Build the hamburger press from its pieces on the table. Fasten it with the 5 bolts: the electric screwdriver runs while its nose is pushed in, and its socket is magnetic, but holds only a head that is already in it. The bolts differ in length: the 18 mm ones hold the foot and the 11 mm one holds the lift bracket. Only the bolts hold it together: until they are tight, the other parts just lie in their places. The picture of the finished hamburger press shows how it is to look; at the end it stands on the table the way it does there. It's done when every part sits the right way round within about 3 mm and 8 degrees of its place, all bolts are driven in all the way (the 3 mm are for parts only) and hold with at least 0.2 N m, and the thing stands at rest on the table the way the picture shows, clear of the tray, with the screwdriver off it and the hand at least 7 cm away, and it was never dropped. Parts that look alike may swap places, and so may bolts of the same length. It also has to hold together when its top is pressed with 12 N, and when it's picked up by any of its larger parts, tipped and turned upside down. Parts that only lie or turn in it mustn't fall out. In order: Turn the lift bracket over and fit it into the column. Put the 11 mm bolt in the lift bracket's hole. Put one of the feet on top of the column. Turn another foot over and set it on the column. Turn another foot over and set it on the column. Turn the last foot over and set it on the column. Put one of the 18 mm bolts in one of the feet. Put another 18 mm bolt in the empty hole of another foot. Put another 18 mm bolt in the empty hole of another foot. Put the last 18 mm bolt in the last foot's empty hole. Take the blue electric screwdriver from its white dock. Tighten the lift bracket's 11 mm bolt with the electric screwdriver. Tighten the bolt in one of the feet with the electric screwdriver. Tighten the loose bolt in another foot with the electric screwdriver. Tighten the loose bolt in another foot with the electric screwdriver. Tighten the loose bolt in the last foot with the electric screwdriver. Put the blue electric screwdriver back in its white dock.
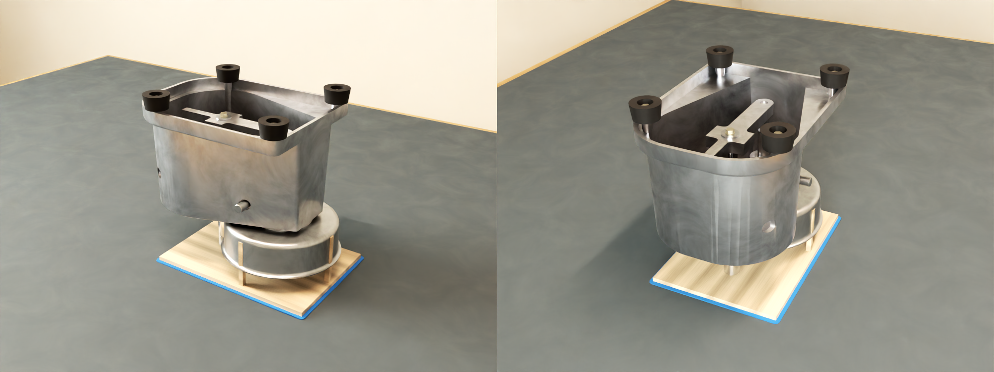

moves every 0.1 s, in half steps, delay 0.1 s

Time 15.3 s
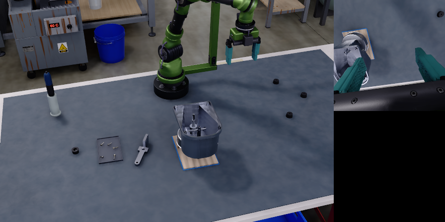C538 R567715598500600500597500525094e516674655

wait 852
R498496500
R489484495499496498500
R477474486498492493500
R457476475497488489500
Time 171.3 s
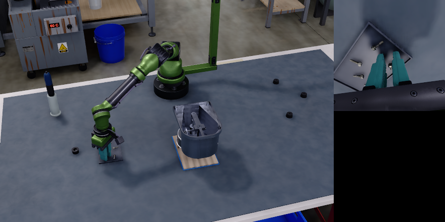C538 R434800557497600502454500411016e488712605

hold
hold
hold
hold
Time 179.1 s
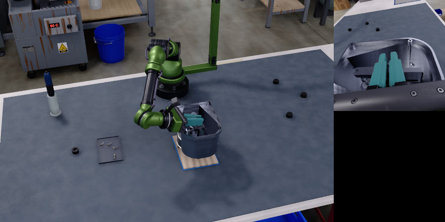C538 R527753555589532533535499406008e489707608

R500506500
R500506500
R500506500
R500508500
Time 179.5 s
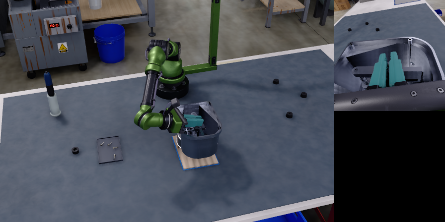C538 R527753555589532533535499406008e489707608

hold
hold
hold
Re491500502
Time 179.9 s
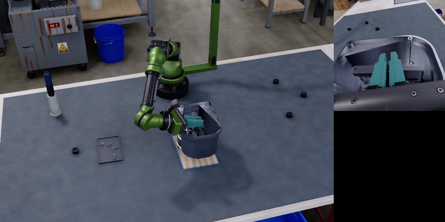C538 R527754555589532533535499406008e489708608

hold
hold
hold
R500504500
hold
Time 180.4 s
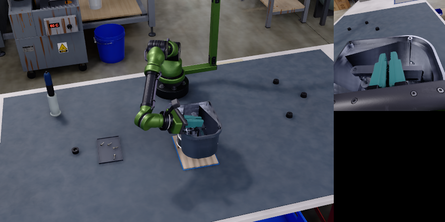C538 R527754555589532533535499406008e488708608

R500502500500500500515
R500500500500500500509
hold
hold
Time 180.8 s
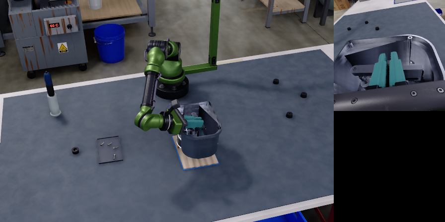C538 R527755555589532533535499406015e488708608

hold
hold
hold
hold
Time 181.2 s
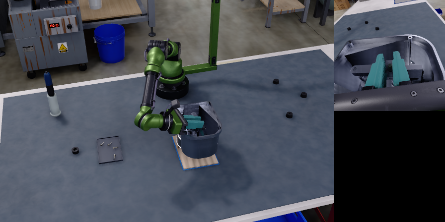C538 R527755555589532533535499406017e488708608

hold
hold
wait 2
Re489502502
hold
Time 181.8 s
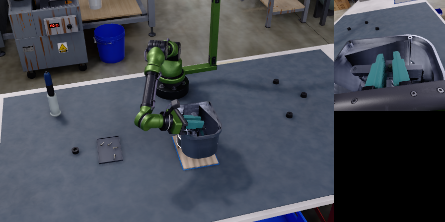C538 R527755555589532533535499406017e488708608

hold
hold
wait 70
R500488500
R498472501
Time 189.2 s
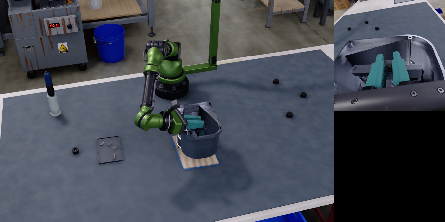C538 R527755555589532533535499406017e487708608

R494456501501500504500
R485444501502502509500
R460448503506506516500
R427462503510508525500
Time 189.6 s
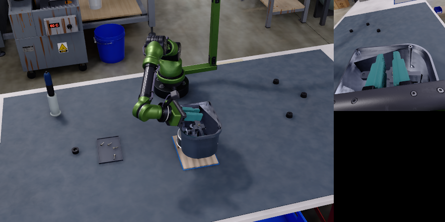C538 R525744556587536532534502406017e487704611

R406476506511508530500
R395486509511510530500
R392496513511512531500
R394506513511514531529
